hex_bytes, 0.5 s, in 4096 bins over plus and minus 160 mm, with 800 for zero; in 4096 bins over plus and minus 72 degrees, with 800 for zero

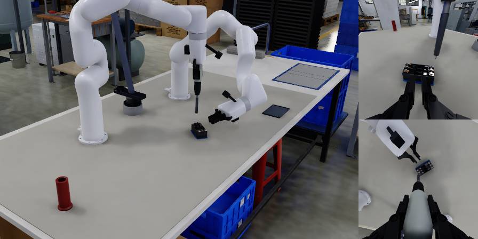R 91 505 1612, 4 100 -1, -27 0 -96, 36. L 177 722 1607, -86 27 -43, -45 0 89, 13. Camera 788, 1 41 91, 100 -2 0

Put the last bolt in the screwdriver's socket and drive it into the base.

75A811810800800800FFF91D867A9B89C7AE7D1DA9
